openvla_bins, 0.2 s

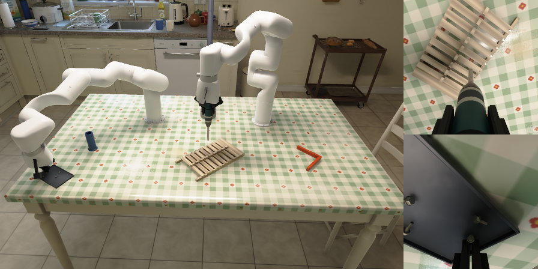R -729 152 1289, -10 60 79, -96 16 -24, 2. L 31 -116 1278, 0 82 57, -95 -17 25, 34. Camera 891, 1 -82 -57

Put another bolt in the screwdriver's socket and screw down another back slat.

128 125 126 125 128 128 0 128 128 128 128 128 128 1
